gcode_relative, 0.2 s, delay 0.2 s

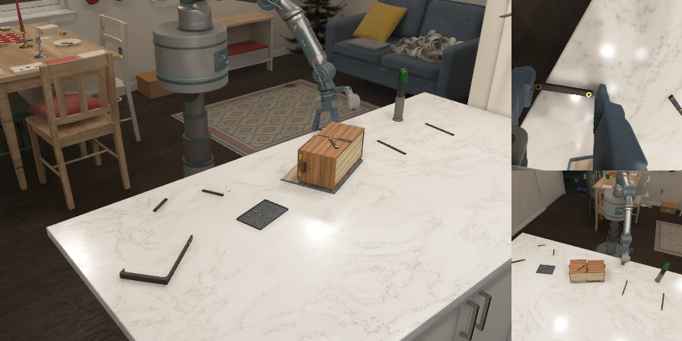R 743 -147 773, 26 -6 -96, 95 -19 27, 85. Base. Camera 1179 -2177 1674, -32 82 -47, 93 36 -1

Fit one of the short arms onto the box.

G91 G1 X-2.6 Y0.5 Z0.1 A0.2 B1.0 C0.0 S88.4
